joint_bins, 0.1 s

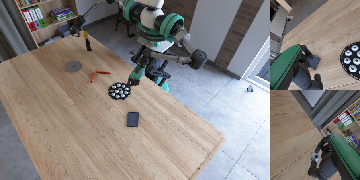R joints 28 97 -49 88 56 -48 82, 406 -675 823, 0 0 -100, 43 -90 0, 14, tips 17 27 106, 17 67 107, 6 45 64, -10 42 58, -21 41 53. L joints 55 73 -47 128 49 -79 60, 481 270 933, 0 1 -100, -99 -17 0, 27, tips 17 -18 107, 16 -76 107, 6 -44 74, -10 -41 66, -21 -39 60. Torso joints 230. Base. Camera 1023 848 1774, -46 -48 -75, -73 68 1

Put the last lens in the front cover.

131 132 133 134 132 120 126 0 128 128 128 128 128 128 128 128 128 128 128 128 128 128 128 128 128 128 128 128 128 128 70 128 128 128 128 128 128 128 128 128 128 128 128 128 128 128 128 128 128 128
